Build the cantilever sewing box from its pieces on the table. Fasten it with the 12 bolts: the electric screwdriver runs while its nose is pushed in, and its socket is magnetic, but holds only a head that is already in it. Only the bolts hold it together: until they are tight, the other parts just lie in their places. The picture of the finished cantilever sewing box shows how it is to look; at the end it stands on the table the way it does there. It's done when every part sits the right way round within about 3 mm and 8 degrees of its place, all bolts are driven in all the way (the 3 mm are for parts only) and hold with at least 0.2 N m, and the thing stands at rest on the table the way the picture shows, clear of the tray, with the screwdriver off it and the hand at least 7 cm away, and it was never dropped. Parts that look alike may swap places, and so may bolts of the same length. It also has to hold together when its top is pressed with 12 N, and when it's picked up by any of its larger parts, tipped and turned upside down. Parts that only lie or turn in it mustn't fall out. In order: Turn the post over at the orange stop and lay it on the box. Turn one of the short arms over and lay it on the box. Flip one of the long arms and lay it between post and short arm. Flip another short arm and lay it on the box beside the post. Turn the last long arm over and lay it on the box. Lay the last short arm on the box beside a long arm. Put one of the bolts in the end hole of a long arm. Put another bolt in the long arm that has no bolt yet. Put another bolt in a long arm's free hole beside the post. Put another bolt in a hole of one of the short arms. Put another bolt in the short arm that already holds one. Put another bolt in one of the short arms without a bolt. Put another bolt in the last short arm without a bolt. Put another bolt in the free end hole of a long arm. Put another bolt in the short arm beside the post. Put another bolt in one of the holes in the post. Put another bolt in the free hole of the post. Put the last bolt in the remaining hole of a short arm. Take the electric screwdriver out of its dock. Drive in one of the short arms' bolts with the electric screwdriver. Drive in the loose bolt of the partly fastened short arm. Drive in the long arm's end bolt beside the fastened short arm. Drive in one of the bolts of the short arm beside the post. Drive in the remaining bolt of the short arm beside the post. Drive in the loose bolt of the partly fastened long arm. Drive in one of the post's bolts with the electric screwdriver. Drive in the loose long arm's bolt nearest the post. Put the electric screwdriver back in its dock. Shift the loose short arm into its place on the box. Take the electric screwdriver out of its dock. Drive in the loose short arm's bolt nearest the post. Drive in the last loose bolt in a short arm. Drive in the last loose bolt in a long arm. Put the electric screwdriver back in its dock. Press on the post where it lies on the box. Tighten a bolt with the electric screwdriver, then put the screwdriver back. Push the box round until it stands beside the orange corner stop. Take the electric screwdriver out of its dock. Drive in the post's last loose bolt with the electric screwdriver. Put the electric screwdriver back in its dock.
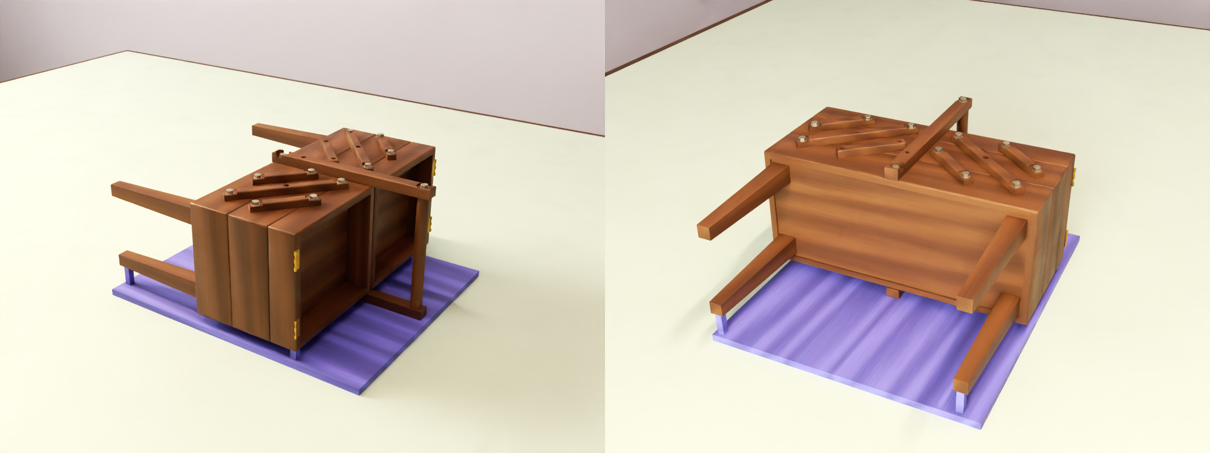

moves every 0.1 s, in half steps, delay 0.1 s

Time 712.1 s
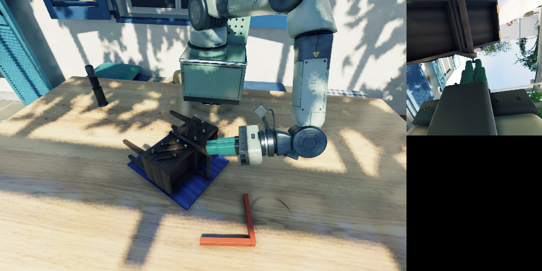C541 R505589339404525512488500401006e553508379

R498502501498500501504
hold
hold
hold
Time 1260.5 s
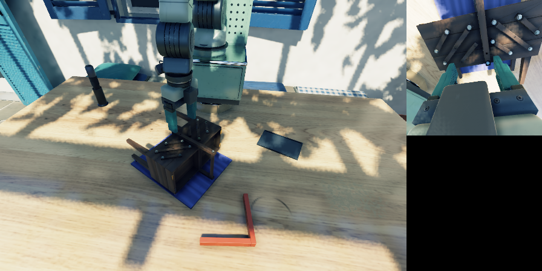C541 R486589365500600500441500420073e492457401

R500506500
R500510500
R497514499
R497516499
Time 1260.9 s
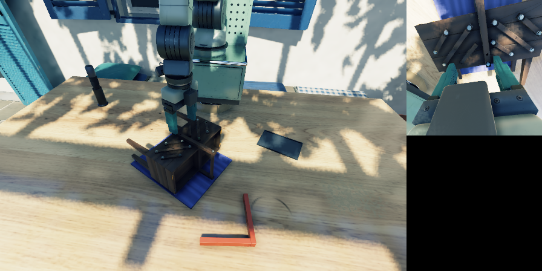C541 R486590365500600500441500420073e492458400

R498514501
R501512502
R500508500
R500508500
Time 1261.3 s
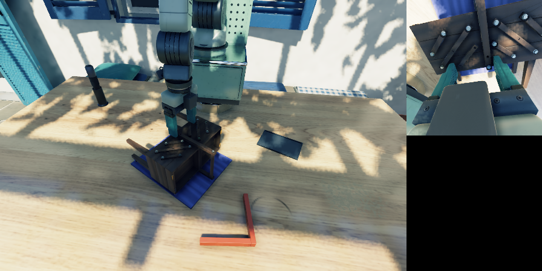C541 R486593365500600500441500420073e491459397

R500508500
R501508502
hold
R500502500
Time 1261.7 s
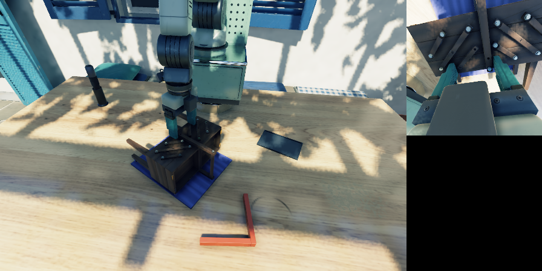C541 R486595365500600500441500420073e491461396

R500502500500500500490
hold
hold
hold
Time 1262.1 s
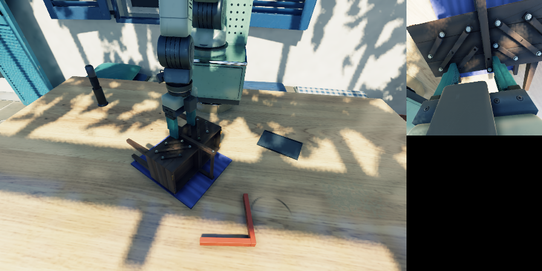C541 R486595365500600500441500420067e491461396

hold
hold
R500500500500500500505
hold
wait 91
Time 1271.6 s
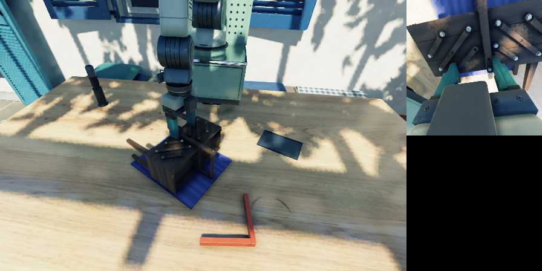C541 R486595365500600500441500419067e491461396

hold
hold
hold
hold
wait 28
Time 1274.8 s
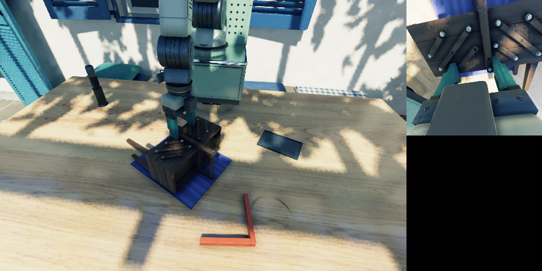C541 R486595365500600500441500419067e491461396

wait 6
R502500499500502500490
hold
hold
hold
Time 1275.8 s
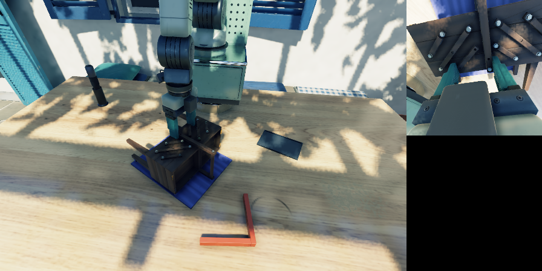C541 R486595365500600500441500419067e491461396

hold
hold
hold
hold
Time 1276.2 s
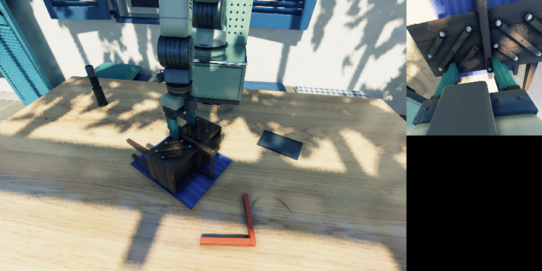C541 R486595365500600500441500419067e491461396

hold
hold
hold
hold
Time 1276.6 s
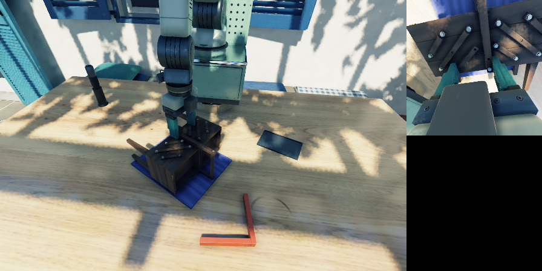C541 R486595365500600500441500419067e491461396

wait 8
R500500500
hold
hold
hold
hold
hold
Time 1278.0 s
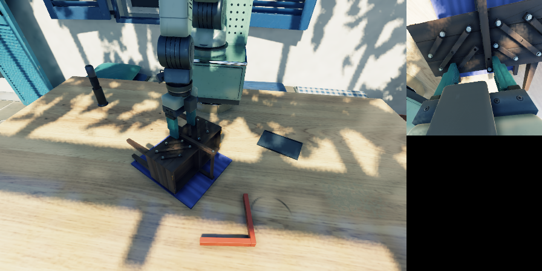C541 R486595365500600500441500419067e491461396

hold
hold
hold
hold
hold
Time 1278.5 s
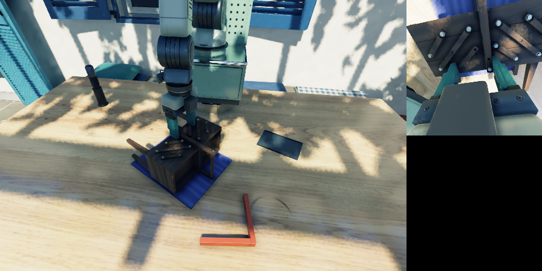C541 R486595365501600500441500419067e491461396

hold
hold
hold
hold
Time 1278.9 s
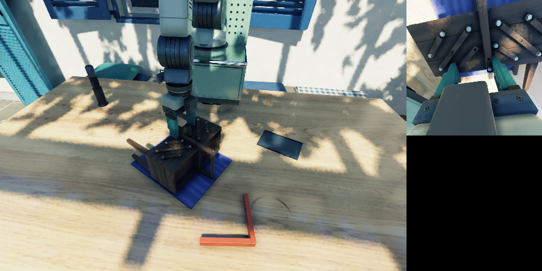C541 R486595365501600500441500419067e491461396

hold
hold
hold
hold
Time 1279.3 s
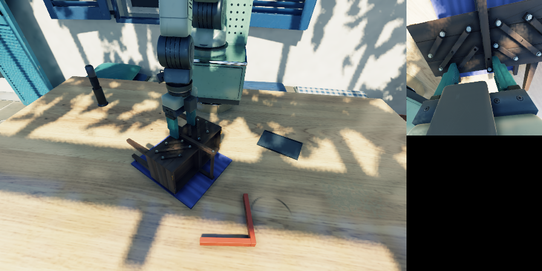C541 R486595365501600500441500419067e491461396

hold
hold
hold
hold
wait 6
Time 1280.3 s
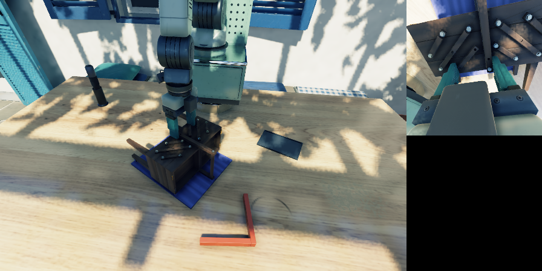C541 R486595365501600500441500419067e491461396

hold
hold
hold
hold
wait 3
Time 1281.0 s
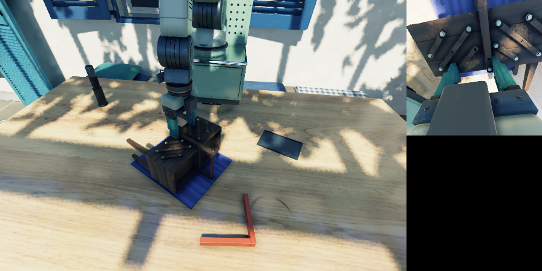C541 R486595365501600500441500419067e491461396

hold
hold
hold
hold
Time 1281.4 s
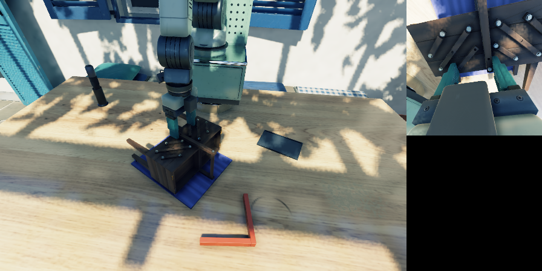C541 R486595365501600500441500419067e491461396

hold
hold
hold
hold
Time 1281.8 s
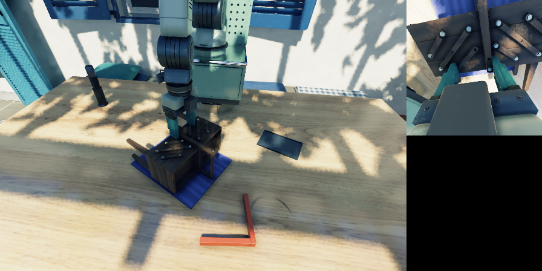C541 R486595365501600500441500419067e491461396

hold
hold
hold
hold
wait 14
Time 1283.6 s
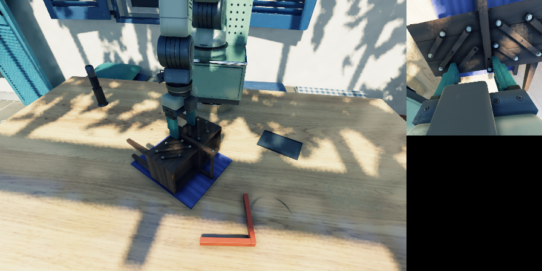C541 R486595365501600500441500419067e491461396

hold
hold
hold
hold
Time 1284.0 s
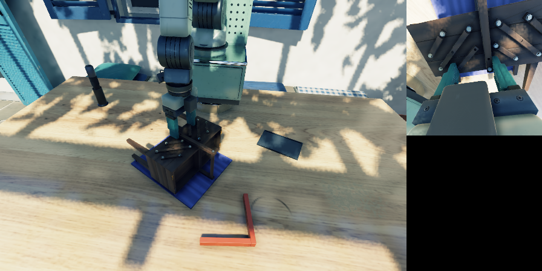C541 R486595365501600500441500419067e491461396

hold
hold
hold
hold
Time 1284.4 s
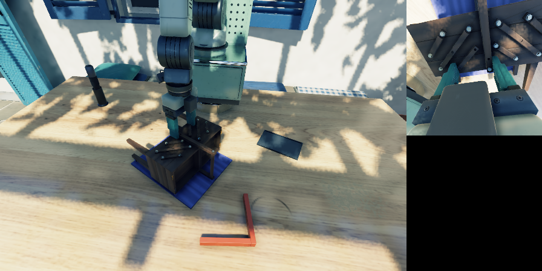C541 R486595365501600500441500419067e491461396

hold
hold
hold
hold
hold
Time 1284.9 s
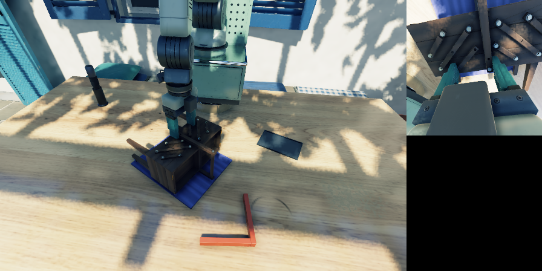C541 R486595365501600500441500419067e491461396

hold
hold
hold
hold
hold
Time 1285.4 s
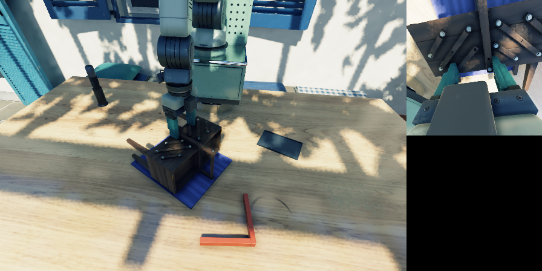C541 R486595365501600500441500419067e491461396

hold
hold
hold
hold
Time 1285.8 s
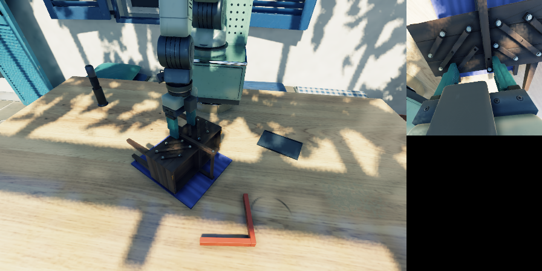C541 R486595365501600500441500419067e491461396

hold
hold
hold
hold
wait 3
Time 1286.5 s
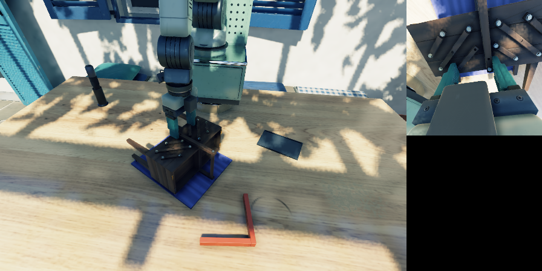C541 R486595365501600500441500419067e491461396

hold
hold
hold
hold
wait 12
